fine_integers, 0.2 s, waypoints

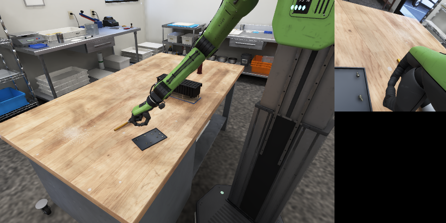R 305 -505 40, 7 -2 -100, 79 -61 7, 0, tips 18 38 106, 19 51 108, 7 45 64, -10 42 57. Base. Camera 676 159 606, -54 -65 -54, -77 64 0
30462,-50541,3991,27725,13618,763,0,1760,3848,10607,1914,5120,10800,681,4464,6443,-992,4204,5735,0,0,0

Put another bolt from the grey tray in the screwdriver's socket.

30388,-52891,4841,28665,11652,645,0,1773,4246,10404,1995,4708,10554,679,4473,6445,-987,4127,5811,-1,0,4
